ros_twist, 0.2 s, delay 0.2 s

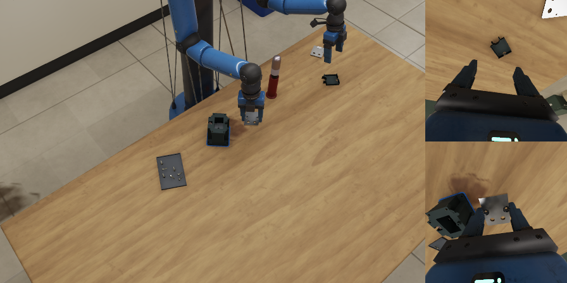R 452 -173 113, 10 4 -99, 75 65 10, 55. L 443 291 156, 21 3 -98, -17 99 0, 80. Base. Camera 1140 -924 1359, -45 37 -81, 63 77 -1

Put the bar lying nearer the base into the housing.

right_twist: {linear: {x: -0.065, y: -0.204, z: 0.031}, angular: {x: -0.03, y: 0.09, z: 0.15}}
right_gripper: {position: 0.045}
left_twist: {linear: {x: 0.000, y: 0.000, z: 0.000}, angular: {x: 0.00, y: 0.00, z: 0.00}}
left_gripper: {position: 0.080}
cmd_vel: {linear: {x: 0.000, y: 0.000}, angular: {z: 0.00}}
